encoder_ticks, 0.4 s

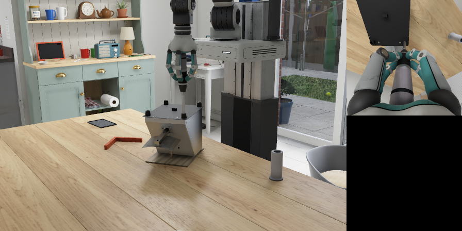R joints -33 26 107 -1 46 -38, 494 275 342, 1 -1 -100, 31 95 0, 25, tips 0 -21 146, 19 -7 147, 12 16 146, -12 16 146, -20 -7 147. Torso joints 835. Base. Camera 1340 1481 571, -54 -81 -24, -83 56 -2
1677,2340,3270,2037,2575,1612,25,0,-21,146,19,-7,147,12,16,146,-12,16,146,-20,-7,147,835,0,0,2048

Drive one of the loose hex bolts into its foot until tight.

1671,2338,3274,2033,2572,1621,10,-2,-1,134,-9,0,130,-1,-3,132,3,-6,130,11,-1,127,835,0,0,2048
